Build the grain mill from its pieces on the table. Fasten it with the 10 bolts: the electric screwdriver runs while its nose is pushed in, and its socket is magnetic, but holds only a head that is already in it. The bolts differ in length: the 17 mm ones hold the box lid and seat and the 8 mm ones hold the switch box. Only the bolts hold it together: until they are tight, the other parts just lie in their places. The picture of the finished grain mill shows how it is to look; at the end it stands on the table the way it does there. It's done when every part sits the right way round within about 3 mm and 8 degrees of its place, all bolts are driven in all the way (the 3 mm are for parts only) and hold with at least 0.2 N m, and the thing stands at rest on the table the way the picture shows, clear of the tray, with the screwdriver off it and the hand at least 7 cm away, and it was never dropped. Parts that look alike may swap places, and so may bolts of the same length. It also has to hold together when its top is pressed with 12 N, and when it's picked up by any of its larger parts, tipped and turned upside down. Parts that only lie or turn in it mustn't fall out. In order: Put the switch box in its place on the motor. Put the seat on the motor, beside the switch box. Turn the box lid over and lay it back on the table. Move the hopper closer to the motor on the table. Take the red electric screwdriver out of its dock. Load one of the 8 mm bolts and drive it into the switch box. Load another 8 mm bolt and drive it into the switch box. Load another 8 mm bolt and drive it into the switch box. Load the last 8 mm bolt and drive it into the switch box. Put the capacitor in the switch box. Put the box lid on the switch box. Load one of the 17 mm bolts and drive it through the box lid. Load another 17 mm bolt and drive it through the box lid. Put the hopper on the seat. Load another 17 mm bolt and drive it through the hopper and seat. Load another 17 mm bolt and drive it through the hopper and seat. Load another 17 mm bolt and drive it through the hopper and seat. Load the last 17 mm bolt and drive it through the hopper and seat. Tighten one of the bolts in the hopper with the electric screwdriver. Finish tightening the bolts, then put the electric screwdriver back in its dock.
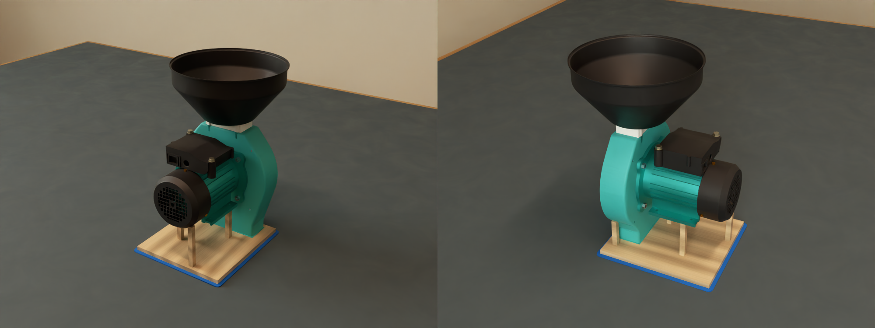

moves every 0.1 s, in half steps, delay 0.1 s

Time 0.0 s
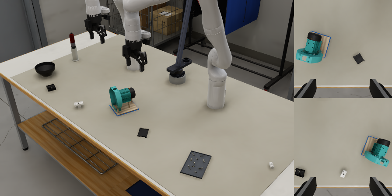C533 R426692686500600502569501428085e442603763 L478700620500600499570499428085e556606623

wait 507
E493499
E475497
E448493
E418489
E390485
E367481
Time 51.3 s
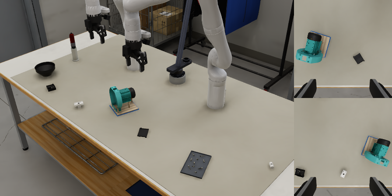C533 R426692686500600502569501428085e442603763 L478700620500600499570499428085e556606623

E349479
E338477
E335477
E339478
E351480
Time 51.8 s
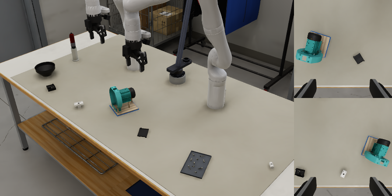C533 R426692686500600502569501428085e442603763 L478700620500600499570499428085e556606623

E370482
E394485
E424489
E455494
hold
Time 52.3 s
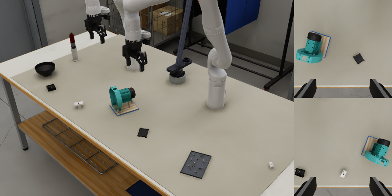C533 R426692686500600502569501428085e442603763 L478700620500600499570499428085e556606623

hold
hold
hold
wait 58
E504500
E514500
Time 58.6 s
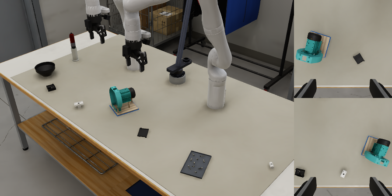C533 R426692686500600502569501428085e442603763 L478700620500600499570499428085e556606623

E531500
E551500
E572500
E592500
E611500
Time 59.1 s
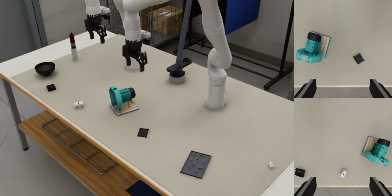C533 R426692686500600502569501428085e442603763 L478700620500600499570499428085e556606623

E628500
E643500
E657500
E668500
E677500
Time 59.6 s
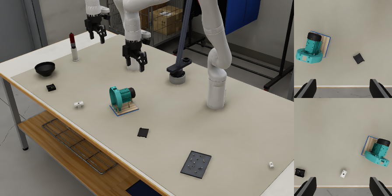C533 R426692686500600502569501428085e442603763 L478700620500600499570499428085e556606623

E684500
E687500
E688500
E687500
E683500
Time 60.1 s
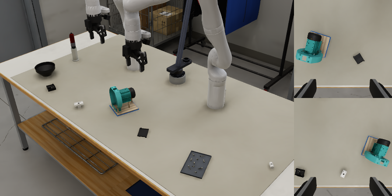C533 R426692686500600502569501428085e442603763 L478700620500600499570499428085e556606623

E676500
E666500
E654500
E640500
E624500
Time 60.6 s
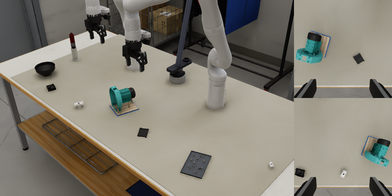C533 R426692686500600502569501428085e442603763 L478700620500600499570499428085e556606623

E606500
E587500
E567500
E546500
hold
